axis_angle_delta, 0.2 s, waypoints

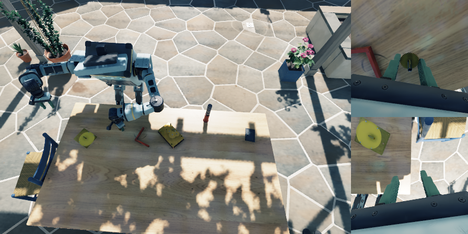R 439 -403 1037, 13 1 -99, 24 -97 3, 47. L 480 93 855, 0 0 -100, -66 -75 0, 39. Base. Camera 1120 568 2187, -50 -3 -86, -7 100 0

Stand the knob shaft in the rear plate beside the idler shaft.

right position: 0.0 0.0 0.0
left position: -0.2 1.1 0.0; rotation: 0.00 0.00 1.00 3.3; gripper: 2.9
base: 0.0 0.0 0.0
